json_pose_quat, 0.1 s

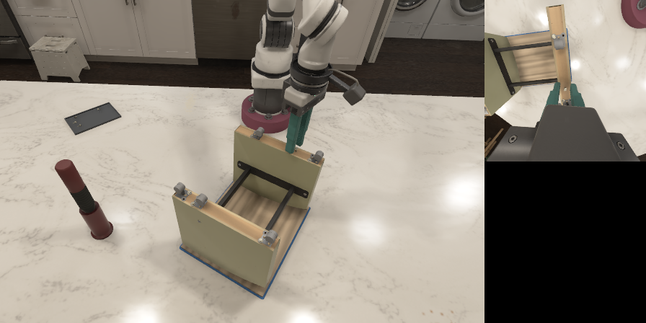R 349 22 204, 0 0 -100, -75 67 0, 20. Camera 796 -96 610, -69 2 -72, -1 100 4
{"arm": {"position": [0.349, 0.022, 0.204], "rotation": [0.001, -0.408, 0.913, -0.001], "gripper": 0.020}}

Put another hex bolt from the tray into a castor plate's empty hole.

{"arm": {"position": [0.349, 0.022, 0.202]}}
